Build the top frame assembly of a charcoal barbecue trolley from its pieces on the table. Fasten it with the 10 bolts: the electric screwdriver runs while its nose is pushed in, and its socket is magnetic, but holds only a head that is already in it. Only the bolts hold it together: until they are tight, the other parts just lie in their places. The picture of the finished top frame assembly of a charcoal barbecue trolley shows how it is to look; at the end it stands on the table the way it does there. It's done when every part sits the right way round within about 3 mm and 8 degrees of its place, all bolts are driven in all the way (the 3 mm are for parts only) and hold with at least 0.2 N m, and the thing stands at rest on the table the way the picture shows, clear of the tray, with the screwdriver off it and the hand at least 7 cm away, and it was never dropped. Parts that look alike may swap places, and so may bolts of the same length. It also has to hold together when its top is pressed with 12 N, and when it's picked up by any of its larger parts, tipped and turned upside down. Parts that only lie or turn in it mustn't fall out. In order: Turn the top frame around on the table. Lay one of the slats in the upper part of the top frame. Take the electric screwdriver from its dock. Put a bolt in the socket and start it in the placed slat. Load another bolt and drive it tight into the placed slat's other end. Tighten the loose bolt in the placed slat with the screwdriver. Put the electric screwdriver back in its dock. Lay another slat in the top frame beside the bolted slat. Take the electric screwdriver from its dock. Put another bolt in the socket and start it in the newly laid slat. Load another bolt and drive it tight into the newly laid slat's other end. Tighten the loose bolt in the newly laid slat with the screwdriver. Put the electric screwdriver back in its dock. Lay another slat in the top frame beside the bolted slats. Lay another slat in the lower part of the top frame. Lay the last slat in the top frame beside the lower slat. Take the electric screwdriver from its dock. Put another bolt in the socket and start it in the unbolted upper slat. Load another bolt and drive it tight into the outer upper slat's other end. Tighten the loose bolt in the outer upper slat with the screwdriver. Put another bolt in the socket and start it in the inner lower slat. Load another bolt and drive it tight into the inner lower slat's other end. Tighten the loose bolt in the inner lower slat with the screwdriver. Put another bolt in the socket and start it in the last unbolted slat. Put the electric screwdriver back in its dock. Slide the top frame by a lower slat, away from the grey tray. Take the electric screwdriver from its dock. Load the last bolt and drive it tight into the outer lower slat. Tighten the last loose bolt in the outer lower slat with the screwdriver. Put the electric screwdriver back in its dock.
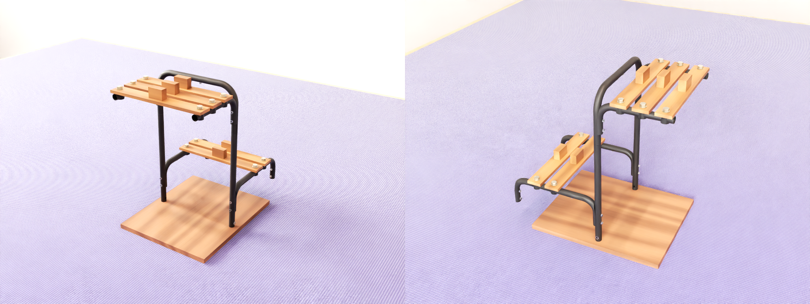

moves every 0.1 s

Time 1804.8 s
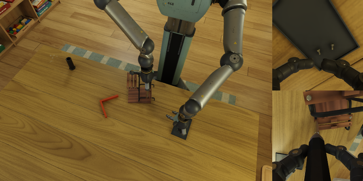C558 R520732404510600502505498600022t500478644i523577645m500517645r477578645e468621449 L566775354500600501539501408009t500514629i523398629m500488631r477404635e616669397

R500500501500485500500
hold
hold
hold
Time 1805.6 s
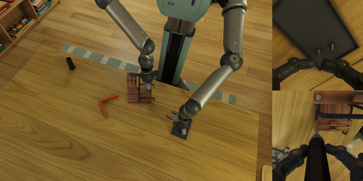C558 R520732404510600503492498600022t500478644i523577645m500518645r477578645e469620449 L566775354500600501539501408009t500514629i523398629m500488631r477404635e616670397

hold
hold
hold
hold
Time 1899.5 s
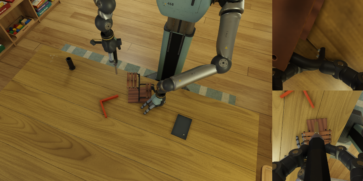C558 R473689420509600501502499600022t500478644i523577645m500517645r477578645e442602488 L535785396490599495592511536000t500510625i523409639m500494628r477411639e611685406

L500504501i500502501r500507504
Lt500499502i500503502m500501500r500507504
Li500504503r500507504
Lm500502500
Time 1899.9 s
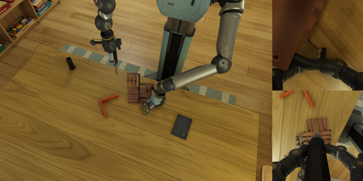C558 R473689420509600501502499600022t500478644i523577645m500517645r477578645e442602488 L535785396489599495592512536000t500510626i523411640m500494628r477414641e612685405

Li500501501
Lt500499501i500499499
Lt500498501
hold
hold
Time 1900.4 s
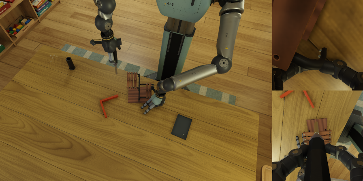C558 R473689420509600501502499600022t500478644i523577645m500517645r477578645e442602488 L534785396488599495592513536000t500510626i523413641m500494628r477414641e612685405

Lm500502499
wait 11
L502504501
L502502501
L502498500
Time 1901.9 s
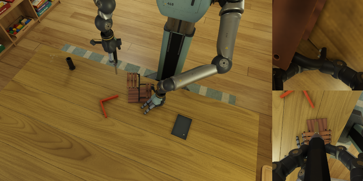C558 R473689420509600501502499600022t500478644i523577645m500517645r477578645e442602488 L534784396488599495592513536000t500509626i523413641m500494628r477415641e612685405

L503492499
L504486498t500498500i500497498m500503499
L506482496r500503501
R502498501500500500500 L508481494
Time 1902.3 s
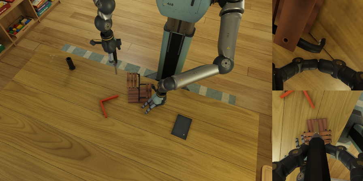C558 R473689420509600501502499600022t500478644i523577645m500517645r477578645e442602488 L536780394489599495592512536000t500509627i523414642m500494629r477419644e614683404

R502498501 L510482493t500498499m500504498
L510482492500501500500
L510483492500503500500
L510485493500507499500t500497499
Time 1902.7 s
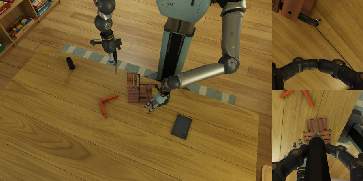C558 R473689420510600501502498600022t500478644i523577645m500517645r477578645e442602488 L540772391489599495593512535000t500509628i523413641m500494629r477420644e619680401

L510488496500514497500
L509491496499520497500
L509493497499523497500
L509494497499524497500
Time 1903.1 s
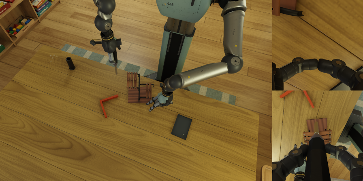C558 R473689420510600501502498600022t500478644i523577645m500517645r477578645e442602488 L544768389492600497599509508000t500508628i523413641m500494630r477420644e620675399

L509495499499525496500e495487494
L509494498499525496500
L508494498500525497500
L509494498501524497500
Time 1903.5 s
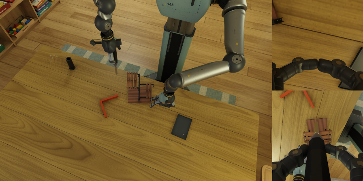C558 R473689420510600501502498600022t500478644i523577645m500517645r477578645e442602488 L547766388496600498596503471000t500508628i523413641m500494630r477420644e619670396

L509494497500525497500
L508495498500525497500e495483494
L508495500500525498500e495480494
L508495503501524499500
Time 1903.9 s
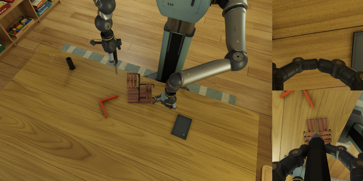C558 R473689420509600501502498600022t500478644i523577645m500517645r477578645e442602488 L551764387499600499579500438000t500508628i523413641m500494630r477420644e618664394

L509498506501525499500
L509500507500525500500
L508499507500525500500m500504498
L508499507500525500500
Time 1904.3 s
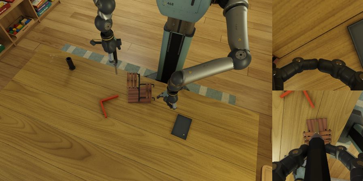C558 R473689420510600501502498600022t500478644i523577645m500517645r477578645e442602488 L554764389500600500550500414000t500508628i523413641m500494630r477420644e620661393

L507498507500525500500
L508498507500525500500
L509499507500524500500
L509500508500524500500e503492497
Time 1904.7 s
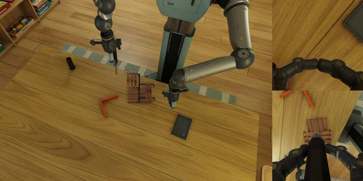C558 R473689420510600501502498600022t500478644i523577645m500517645r477578645e442602488 L557763392500600500515500401000t500508628i523413641m500494630r477420644e622659393

L508500508500524500500
L507499506500521500500
L506499504500516500500
L504500503500509500500
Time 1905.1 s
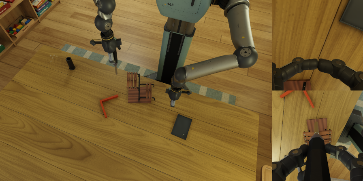C558 R473689420510600501502498600022t500478644i523577645m500517645r477578645e443602488 L560763394500600500484500401000t500508628i523413641m500494630r477420644e624656392

L502500502500504500500
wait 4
Lt500497498
hold
hold
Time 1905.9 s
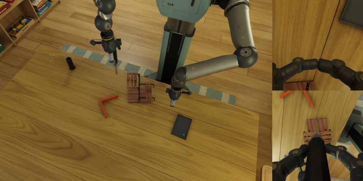C558 R473689420510600501502498600022t500478644i523577645m500517645r477578645e442602488 L560764394500600500480500402000t500508628i523412641m500494630r477420644e624656392

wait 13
Lm500503499
hold
hold
hold
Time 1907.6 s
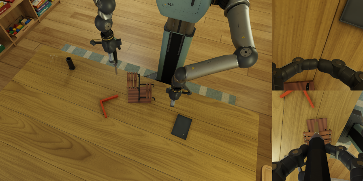C558 R473689420509600501502498600022t500478644i523577645m500517645r477578645e442602488 L560764394500600500480500402000t500508628i523412641m500494630r477420644e624656392

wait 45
R503498501 L501499501500500501500
R508498501 L501498502500500502500
R516498501500501500500e504496493 L501498503500500503500
R526498501500502500500 L501497504501500504500
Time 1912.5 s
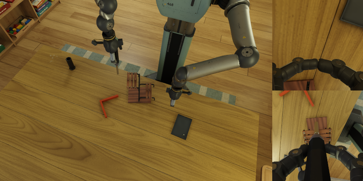C558 R475689420510600501502498600022t500478644i523577645m500517645r477578645e443601487 L560763394499600500480500402000t500508628i523412641m500494630r477420644e626656392

R536497501500502500500 L500496504501500506500
R545498501500503500500 L500495504502500507500
R550497501500503500500 L500493505502500509500
R552497502500503500500e517495477 L500493504502500509500
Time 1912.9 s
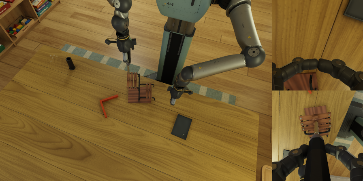C558 R493689420509600501507498600022t500478645i523577645m500517645r477578645e447600480 L559761396488599503481500402000t500508628i523412641m500494630r477420644e633656392

R550497503500503500500 L500493504502500509500
R548497503500503499500 L499493505502500509500
R548497503500503499500 L499493505502500509500
R550496502500504499500e526495474 L498493506502500509500
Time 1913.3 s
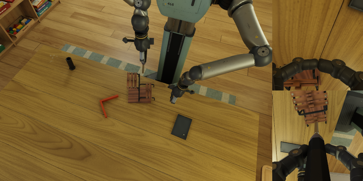C558 R515688421509600501512498599022t500478645i523577645m500517645r477578645e455599470 L558759398475597505480500402000t500508628i523412641m500494630r477420644e643656394

R551496501500504500500 L498493506502500509500
R551496501500503500500 L499494505501500509500
R548497502500503499500 L499494505502500509500
R542498502500503499500 L499494505502500509500
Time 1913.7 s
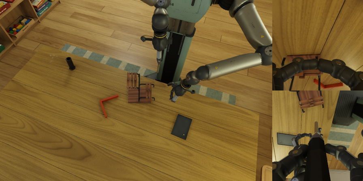C558 R536688421509600501517498599021t500478644i523577645m500517645r477578645e468597459 L558756400463593508481501402000t500508628i523412641m500494630r477420644e651657396

R534498502 L498493506502500510500
R525499502499501500500 L498493506502500510500
R515499502499501500500 L498493506502500509500
R507500502 L498493506501500509500t500496497
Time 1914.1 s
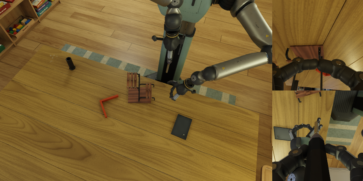C558 R548688421509600500519498598021t500478644i523577645m500517645r477578645e477597453 L557754402450586511480501402000t500508628i523412641m500494630r477420644e660658400

L498493506501500509500
R498501501 L498493506502500509500
L498493506502500509500
L498494505502500509500
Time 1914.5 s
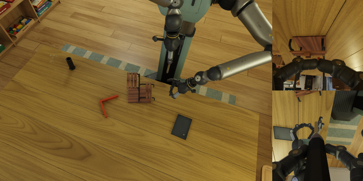C558 R548689421509600500519498598021t500478645i523577645m500517645r477578645e477598453 L556751404440579512480500402000t500508628i523412641m500494630r477420644e666659404

R500498502 L498494505502500509500
L499494506502500509500
L498493506501500509500
L497493506501500509500
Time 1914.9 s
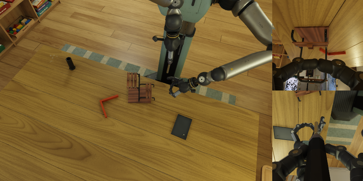C558 R549688421509600500519498598021t500478644i523577645m500517645r477578645e477598453 L555748406430570514480500402000t500508628i523412641m500494630r477420644e671661407

L497493506502500509500
L498494506502500509500
L498494505502500509500
L497495506502500509500
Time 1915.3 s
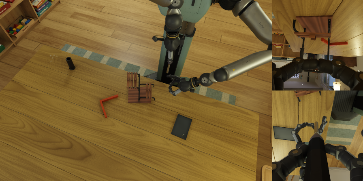C558 R548688421509600500519498598021t500478644i523577645m500517645r477578645e477598453 L553746408421559516480501402000t500508628i523412641m500494630r477420644e674662410

L498494506502500509500
L499494506502500509500
L499494506501500509500
L498494506501500509500e501503502
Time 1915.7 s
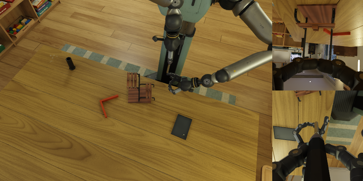C558 R548688421509600500519498598021t500478644i523577645m500517645r477578645e477598453 L553743410414548518480500402000t500508628i523412641m500494630r477420644e676665413

L498494506502500509500
L497494506502500509500
L497495506502500508500
L497494505502500509500
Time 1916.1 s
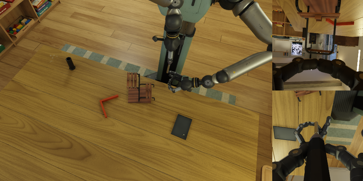C558 R548688421509600500519498598021t500478644i523577645m500517645r477578645e477598453 L552741412409536519480501402000t500508628i523412641m500494630r477420644e677666414

L497493505501500509500
L497494506501500509500
L497494506502500509500
L498494507502500509500
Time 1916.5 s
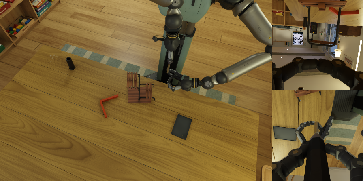C558 R548688421509600500519498598021t500478645i523577645m500517645r477578645e477598453 L550738414405523520480501402000t500508628i523412641m500494630r477420644e677670416

L497494506502500509500
L497494506502500509500
L497494506502499509500
L497495506501499508500
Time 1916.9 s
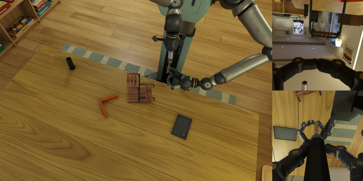C558 R548688421509600500519498598021t500478645i523577645m500517645r477578645e477598453 L549735416402509520480501402000t500508628i523412641m500494630r477420644e676674417

L497496505501500507500
L497496505501500506500
L497497504501500504500
L498499503500500502500
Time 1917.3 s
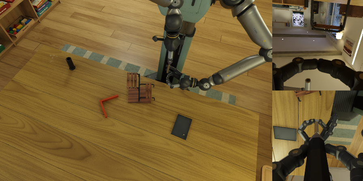C558 R548688421509600500519498598021t500478644i523577645m500517645r477578645e477598453 L548734417402500520480501402000t500508628i523412641m500494630r477420644e675678419

L498499502
L498499502
hold
hold
hold
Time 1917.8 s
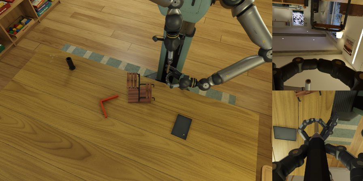C558 R548688421509600500519498598021t500478645i523577645m500517645r477578645e477598453 L547734417402500520480500402000t500508628i523412641m500494630r477420644e674678419

hold
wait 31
R499499502500497500500
R499500502500494500500e502498500
R500501501500492500500
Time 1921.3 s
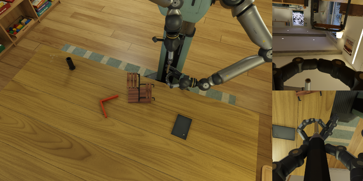C558 R548689421509600501513498599021t500478645i523577645m500517645r477578645e477597453 L547734417402500520480500402000t500508628i523412641m500494630r477420644e674678419

R500501501500491499500
R499500501500493499500
hold
hold
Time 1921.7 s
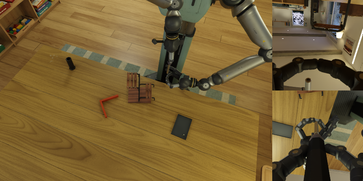C558 R548689421510599501506498600021t500478645i523577645m500517645r477578645e477597453 L547734417402500520480500402000t500508628i523412641m500494630r477420644e674678419

hold
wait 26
R499502500
R499506498
R498510496m500470484
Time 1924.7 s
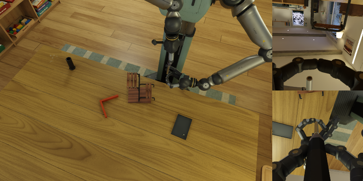C558 R548691420510599501506498600021t500478645i523577645m500517645r477578645e477598452 L547734418402500520480500402000t500508628i523412641m500494630r477420644e674678419

R497511494
R497509496
R498506499
R499503501
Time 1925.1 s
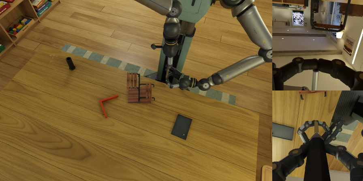C558 R547696418510599502506498600021t500478645i523577645m500517645r477578645e478601451 L547734417402500520480500402000t500508628i523412641m500494630r477420644e674678419

R499501502
R499501502
R499502501
R499501501
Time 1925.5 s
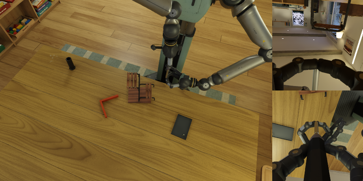C558 R547697418510599501506498600021t500478644i523577645m500517645r477578645e478602450 L548734418402500520480500402000t500508628i523412641m500494630r477420644e674678419

R500501502 L499498501
hold
hold
hold
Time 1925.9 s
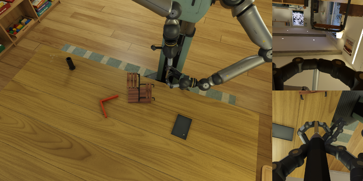C558 R548697418510599501506498600021t500478644i523577645m500517645r477578645e478602450 L548734417402500520480500402000t500508628i523412641m500494630r477420644e674678419

hold
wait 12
R499500501
hold
R499500501
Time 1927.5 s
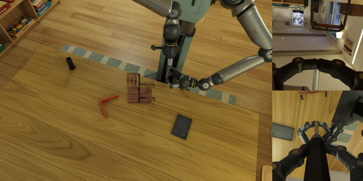C558 R547697418510599501506498600021t500478644i523577645m500517645r477578645e478602450 L547734417402500520480500402000t500508628i523412641m500494630r477420644e674678419

hold
R499501501500496500500
R500501501500490500500
R500501502499491500500
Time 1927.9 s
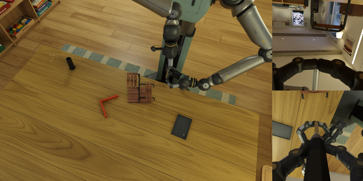C558 R548697417510599502497498600021t500478644i523577645m500517645r477578645e478602450 L547734417402500520480500402000t500508628i523412641m500494630r477420644e674678419

R499500502
R498500502500504500500
R498501502500510500500e499501500
R498501501500513500500t500520492
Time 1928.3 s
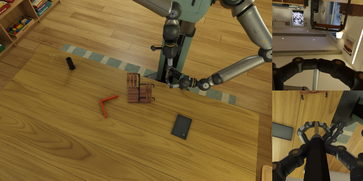C558 R547697418510600501505498600021t500478644i523577645m500517645r477578645e478602450 L547734417402500520480500402000t500508628i523412641m500494630r477420644e674678419

R499500501500514500500
R500500502500510500500
hold
R499501502499496500500
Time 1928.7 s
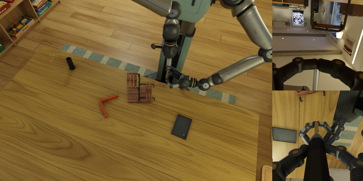C558 R547697417510599500516498599021t500478644i523577645m500517645r477578645e477602450 L547734417402500520480500402000t500508628i523412641m500494630r477420644e674678419

R499501502499490500500
R499501502500491500500
hold
hold
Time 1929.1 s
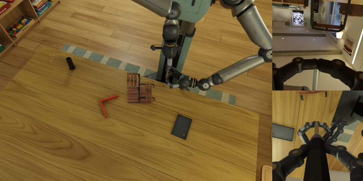C558 R547697418510599501506498600021t500478644i523577645m500517645r477578645e477602450 L547734417402500520480500402000t500508628i523412641m500494630r477420644e674678419

hold
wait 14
R500500502500491500500
R500500502500479500500
R500501501500471500500 Lm500504499
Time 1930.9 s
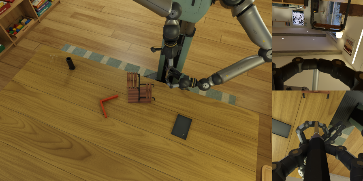C558 R547697418510599503486498599021t500478644i523577645m500517645r477578645e478601450 L547734417402500520480500402000t500508628i523412641m500494630r477420644e674678419

R499501501500469500500e510492499
R499500502500477500500
R499500502500488500500 Lt500497498
R500501502500504500500
